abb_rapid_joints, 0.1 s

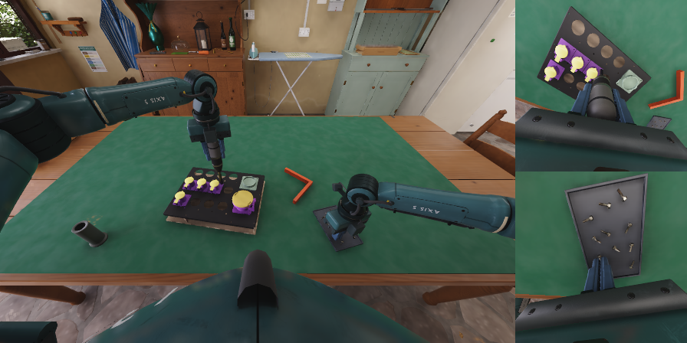R joints 67 59 -93 115 -109 77 40, 361 -251 16, -5 -2 -100, 32 -95 0, 2. L joints 95 27 -95 77 -85 88 -116, 544 135 191, 0 0 -100, 26 -97 0, 35. Torso joints 365. Base. Head 0 44. Camera 112 0 537, 72 0 -70, 0 -100 0
T_ROB_R: MoveAbsJ [66.7,59.1,-93.2,115.5,-109.2,77.0,40.1], vmax, fine, tool0;
T_ROB_R: g_MoveTo 1.9;
T_ROB_L: MoveAbsJ [95.4,26.8,-95.2,76.7,-84.6,88.4,-115.5], vmax, fine, tool0;
T_ROB_L: g_MoveTo 35.1;
Set_torso [365.4];
Set_base [0.0,0.0,0.0];
Set_head [0.0,44.1];

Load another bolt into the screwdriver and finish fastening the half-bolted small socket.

T_ROB_R: MoveAbsJ [66.7,59.1,-93.2,115.4,-109.2,77.0,40.1], vmax, fine, tool0;
T_ROB_R: g_MoveTo 0.0;
T_ROB_L: MoveAbsJ [95.2,26.7,-95.3,76.5,-84.9,88.1,-115.7], vmax, fine, tool0;
T_ROB_L: g_MoveTo 25.5;
Set_base [0.0,-0.1,0.0];
